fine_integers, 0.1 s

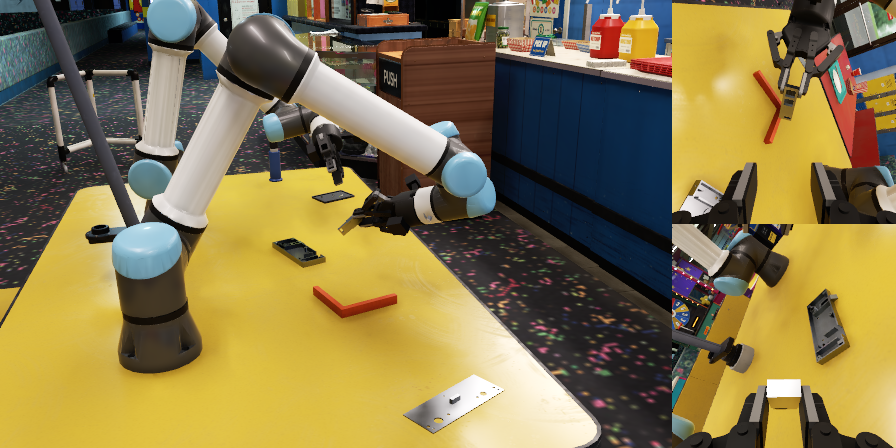R 506 -212 153, -65 70 -31, 58 18 -79, 21. L 480 -8 208, -6 -91 -42, -41 -36 84, 38. Camera 168 -1567 618, 19 93 -32, 98 -21 -3
50590,-21243,15270,-14860,-11675,1119,2133,48006,-829,20802,19574,-4532,2114,3780

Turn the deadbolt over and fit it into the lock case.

49593,-18789,15552,-13949,-11061,-295,17,47265,-2468,20208,19301,-5877,3466,3783
